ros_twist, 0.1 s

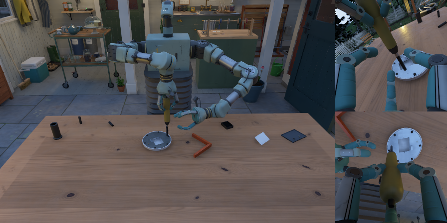R 536 -9 976, -2 0 -100, -25 -97 0, 23, tips 0 -19 145, 18 10 145, -17 9 145. L 521 52 893, 33 -94 -1, -94 -33 2, 57, tips 0 37 147, 32 -18 146, -32 -18 147. Base. Camera 1535 0 1545, -86 -1 -51, 0 100 -1

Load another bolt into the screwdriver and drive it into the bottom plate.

right_twist: {linear: {x: 0.000, y: 0.000, z: 0.000}, angular: {x: 0.00, y: 0.00, z: 0.00}}
right_gripper: {position: 0.008}
right_thumb: {thumb_x: 0.000, thumb_y: 0.000, thumb_z: 0.000}
right_index: {index_x: 0.000, index_y: 0.000, index_z: 0.000}
right_middle: {middle_x: 0.000, middle_y: 0.000, middle_z: 0.000}
left_twist: {linear: {x: 0.000, y: 0.000, z: 0.000}, angular: {x: 0.00, y: 0.00, z: 0.00}}
left_gripper: {position: 0.058}
left_thumb: {thumb_x: 0.000, thumb_y: 0.000, thumb_z: 0.000}
left_index: {index_x: 0.000, index_y: 0.000, index_z: 0.000}
left_middle: {middle_x: 0.000, middle_y: 0.000, middle_z: 0.000}
cmd_vel: {linear: {x: 0.000, y: 0.000}, angular: {z: 0.00}}
